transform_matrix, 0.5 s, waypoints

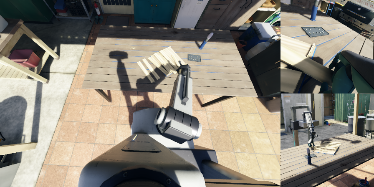R 611 -272 15, 24 11 -96, 31 -95 -3, 19, tips 17 21 105, 17 75 105, 7 36 87, -9 31 79, -18 32 70. Base. Camera 10 172 884, 36 1 -93, 3 -100 0
matrix: 0.920 0.312 0.238 0.611 0.293 -0.950 0.112 -0.272 0.261 -0.033 -0.965 0.015; gripper: 0.019; thumb: 0.017 0.021 0.105; index: 0.017 0.075 0.105; middle: 0.007 0.036 0.087; ring: -0.009 0.031 0.079; little: -0.018 0.032 0.070
base: 0.000 0.000 0.000

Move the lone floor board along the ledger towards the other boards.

matrix: 0.920 0.312 0.238 0.611 0.293 -0.950 0.112 -0.271 0.261 -0.033 -0.965 0.015; gripper: 0.002; thumb: 0.017 0.029 0.103; index: 0.018 0.066 0.103; middle: 0.007 0.034 0.083; ring: -0.009 0.030 0.075; little: -0.017 0.031 0.067
